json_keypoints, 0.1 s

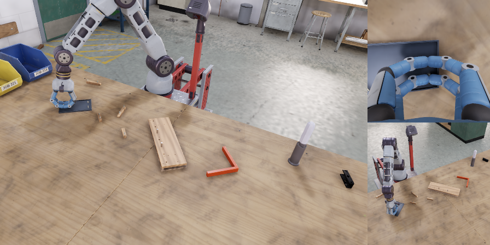R 799 -263 5, 20 -2 -98, 65 -75 15, 0, tips 18 -7 130, 18 5 130, -18 7 130, -18 -7 130. Base. Camera 1561 660 764, -75 -29 -59, -42 90 9
{"arm": {"points": [775.6, -260.1, 122.2, 792.8, -255.3, 3.1, 805.7, -270.2, 6.0], "thumb": [18.4, -6.6, 129.9], "index": [18.4, 4.8, 129.9], "middle": [-18.4, 6.6, 130.2], "ring": [-18.4, -6.7, 130.2]}, "base": [0.0, 0.0, 0.000]}

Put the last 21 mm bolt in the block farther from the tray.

{"arm": {"points": [771.9, -261.9, 124.4, 787.6, -249.2, 5.7, 800.6, -264.2, 7.4], "thumb": [18.4, -2.8, 128.0], "index": [18.4, -2.6, 125.6], "middle": [-18.4, -1.0, 125.6], "ring": [-18.4, 1.0, 126.1]}}
